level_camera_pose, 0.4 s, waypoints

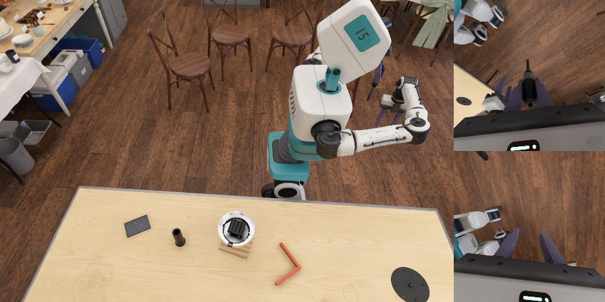R 767 1044 1005, 0 100 0, 91 0 -40, 56. L 737 881 1178, 26 95 -18, 54 1 84, 30. Base. Camera 2026, -2 77 63, 100 3 0
R692761501500600500591500460056 L684720544526595482554501584030 B500500500

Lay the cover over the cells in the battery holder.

R691764490500600500581499441059 L684720544526595482554501584000
